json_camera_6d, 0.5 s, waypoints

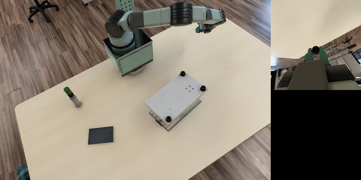R 430 -403 1323, -15 1 99, -98 10 -15, 25. Camera 1084, -13 -54 -83
{"arm": {"position": [0.430, -0.403, 1.323], "rotation": [0.104, 0.995, 0.006, -0.983, 0.104, -0.148], "gripper": 0.025}}

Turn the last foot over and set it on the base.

{"arm": {"position": [0.355, -0.270, 1.194], "rotation": [-0.201, 0.893, -0.403, -0.969, -0.240, -0.048], "gripper": 0.000}}
